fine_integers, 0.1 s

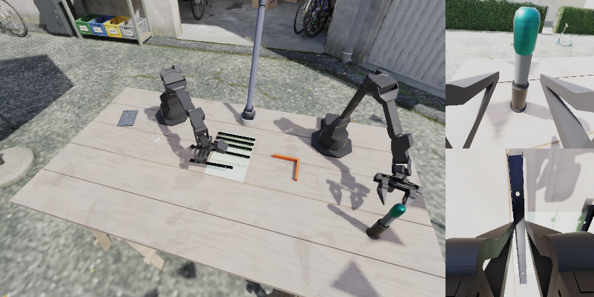R 419 -119 832, 0 -1 -100, -100 -5 0, 14. L 485 640 904, 95 -19 -25, -20 -98 1, 55. Camera 1066 196 1683, -64 -22 -73, -29 96 -3
41933,-11908,83214,22773,-21589,64,1357,48524,63953,90352,23804,-2303,18331,5548

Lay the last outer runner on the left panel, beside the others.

38613,-9058,83043,22505,-21834,35,1117,48527,63926,90362,23802,-2331,18334,5548
